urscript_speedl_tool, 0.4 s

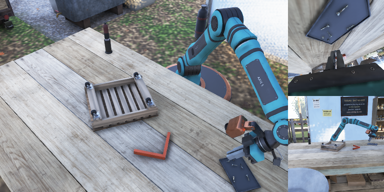R 320 825 553, -67 73 12, -29 -10 -95, 6. Base. Camera 889, -1 68 73, 100 1 0

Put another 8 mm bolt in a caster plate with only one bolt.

speedl(in_tool([-0.150, -0.157, 0.067, 0.18, 0.34, 0.43]), a=5)
rq_move(255)
set_base([0.000, 0.000, 0.000])
